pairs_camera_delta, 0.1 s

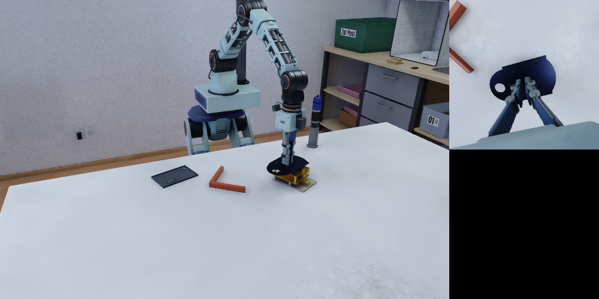R 223 32 1263, 0 90 43, 69 -31 65, 7. Base. Camera 663, -1 -90 -43

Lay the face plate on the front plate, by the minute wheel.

rotation rx=+0.0 ry=+0.0 rz=-0.1 grip=+14 | base forward=+0 left=+0 turn_left=+0.0
